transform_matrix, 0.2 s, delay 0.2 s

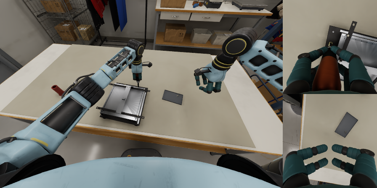R 421 -301 254, 0 0 -100, 99 17 0, 8, tips 19 -12 109, 19 12 109, -19 12 109, -19 -12 109. L 592 24 147, 5 -2 -100, -100 0 -5, 4, tips 22 9 128, 19 -11 129, -19 -2 129, -19 8 130. Base. Head 0 55. Camera 126 -2 622, 57 0 -82, 0 -100 0
right matrix: -0.171 0.985 0.001 0.421 0.985 0.171 -0.002 -0.301 -0.002 0.001 -1.000 0.254; gripper: 0.008; thumb: 0.019 -0.012 0.109; index: 0.019 0.012 0.109; middle: -0.019 0.012 0.109; ring: -0.019 -0.012 0.109
left matrix: 0.002 -0.999 0.048 0.592 -1.000 -0.002 -0.015 0.024 0.015 -0.048 -0.999 0.147; gripper: 0.004; thumb: 0.022 0.009 0.128; index: 0.019 -0.011 0.129; middle: -0.019 -0.002 0.129; ring: -0.019 0.008 0.130
base: 0.000 0.000 0.000
head: -0.001 0.961

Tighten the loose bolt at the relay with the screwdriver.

right matrix: -0.171 0.985 0.001 0.421 0.985 0.171 -0.002 -0.301 -0.002 0.000 -1.000 0.254; ring: -0.019 -0.012 0.110
left matrix: 0.001 -0.999 0.047 0.592 -1.000 -0.002 -0.016 0.024 0.016 -0.047 -0.999 0.142; gripper: 0.000; thumb: 0.019 -0.005 0.120; index: 0.019 0.016 0.112; middle: -0.019 0.024 0.109; ring: -0.019 -0.024 0.109
